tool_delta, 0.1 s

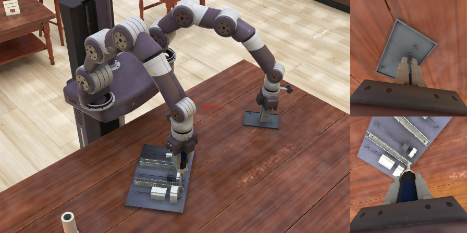R 29 1066 1051, 0 100 0, 79 0 62, 33. L 377 1189 1432, -8 100 -2, 15 -1 -99, 10. Base. Camera 1218, 0 64 77, 100 -1 0

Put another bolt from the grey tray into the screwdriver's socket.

R500500501500500500468 L500500500500500500501
